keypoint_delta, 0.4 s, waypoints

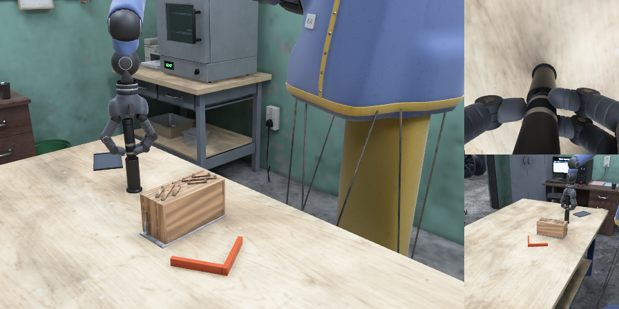R -295 474 1215, -1 100 -8, 91 4 40, 19, tips 0 -26 159, 15 16 158, -15 14 159. Base. Camera 593, 0 37 93, 100 0 0

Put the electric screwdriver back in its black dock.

R501500501458498482540501518t500482510i500534515m500535514 B500500500
